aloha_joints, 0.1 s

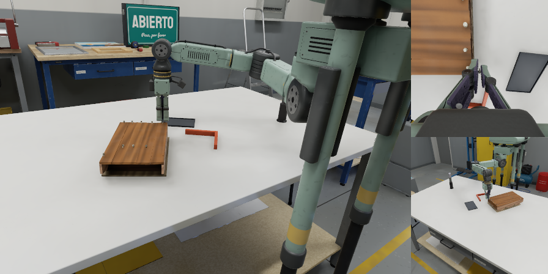R joints 30 92 -85 90 92 -96 -1, 764 142 87, 0 0 -100, 87 -48 0, 5. Torso joints 621. Base. Camera -174 598 460, 75 -53 -40, -56 -83 5
[0.526, 1.614, -1.476, 1.571, 1.613, -1.668, -0.016, 0.04, 0.621, 0.000, 0.000, 0.000]

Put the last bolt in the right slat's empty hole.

[0.533, 1.645, -1.459, 1.591, 1.647, -1.684, -0.025, 0.05, 0.621, 0.000, 0.000, 0.000]
